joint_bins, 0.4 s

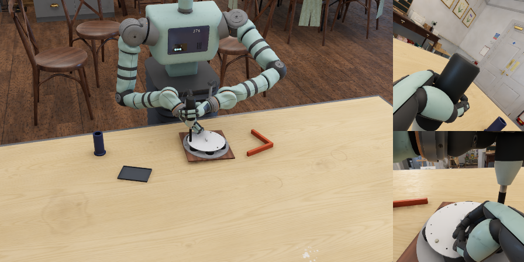R joints 9 13 -28 121 28 -65 81, 433 -20 44, 14 73 -67, 98 -18 0, 0, tips 12 42 86, 17 39 90, 6 37 62. L joints 65 35 -70 96 68 -2 81, 475 -128 175, -34 -93 -16, -94 34 1, 0, tips 17 -40 102, 20 -50 104, 4 -37 101. Torso joints 210. Base. Camera 1962 -512 1050, -81 24 -53, 28 96 2

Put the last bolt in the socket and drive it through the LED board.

128 128 128 128 128 128 128 0 128 128 128 128 128 128 128 128 128 128 127 126 126 127 130 127 0 128 128 128 128 128 128 128 128 128 128 128 128 128
